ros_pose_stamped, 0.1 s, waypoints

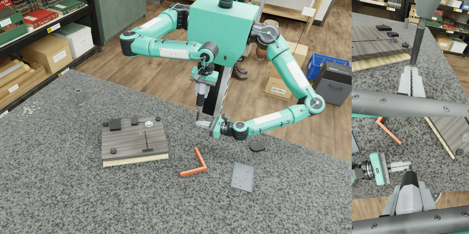R 489 60 1055, 0 0 -100, 8 -100 0, 32. L 492 71 869, 0 -98 -21, -100 0 0, 2. Base. Camera 1359 272 1751, -67 -25 -69, -40 91 6
right_pose: {position: {x: 0.4888, y: 0.0598, z: 1.0545}, orientation: {x: -0.999, y: -0.042, z: 0.000, w: 0.001}}
right_gripper: {position: 0.0323}
left_pose: {position: {x: 0.4921, y: 0.0709, z: 0.8694}, orientation: {x: 0.550, y: -0.550, z: 0.443, w: 0.445}}
left_gripper: {position: 0.0016}
base: {forward: 0.0000, left: 0.0000, turn_left: 0.000}

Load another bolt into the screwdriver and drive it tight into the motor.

right_pose: {position: {x: 0.4886, y: 0.0604, z: 1.0563}, orientation: {x: -0.999, y: -0.036, z: 0.000, w: -0.002}}
right_gripper: {position: 0.0221}
left_pose: {position: {x: 0.4910, y: 0.0707, z: 0.8781}, orientation: {x: 0.550, y: -0.550, z: 0.444, w: 0.445}}
left_gripper: {position: 0.0000}
base: {forward: 0.0000, left: 0.0009, turn_left: 0.000}
